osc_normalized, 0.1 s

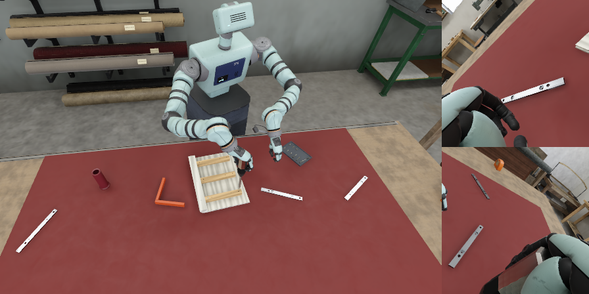R 645 -289 232, -4 8 -100, 87 50 1, 26, tips 12 19 104, 18 57 105, 3 58 105. L 612 -70 95, 0 0 -100, -98 21 0, 3, tips 14 -28 90, 15 -51 92, 6 -37 62. Base. Camera 1072 -676 981, -55 37 -75, 54 84 1

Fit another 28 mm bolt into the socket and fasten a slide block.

[-0.001, 0.001, -0.008, 0.000, 0.000, 0.000, 0.71, 0.000, 0.000, 0.000, 0.000, 0.000, 0.000, 0.000, 0.000, 0.000, 0.000, 0.000, 0.000, 0.000, 0.000, 0.000, 0.94, 0.000, 0.000, 0.000, 0.000, 0.000, 0.000, 0.000, 0.000, 0.000, 0.000, 0.000, 0.000]
